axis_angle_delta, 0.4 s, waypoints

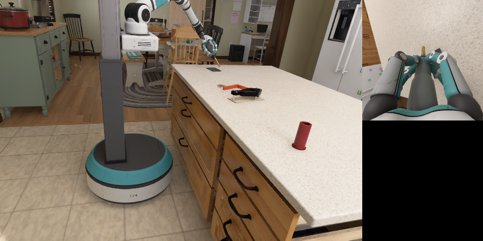R 665 313 896, 40 -54 -74, 0 81 -59, 24, tips 0 -20 146, 20 -5 146, 13 17 145, -11 17 146, -18 -5 145. Base. Camera -66 -1501 1184, 25 88 -41, 97 -24 6

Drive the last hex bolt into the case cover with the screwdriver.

position: -2.6 -0.2 -0.4; rotation: -0.67 -0.21 0.71 24.5; gripper: 1.0; thumb: -0.4 2.6 -1.7; index: -4.2 1.6 -4.1; middle: -2.3 -3.7 -4.0; ring: 2.3 -2.9 -2.7; little: 3.8 1.3 -3.3
base: 0.0 0.0 0.0
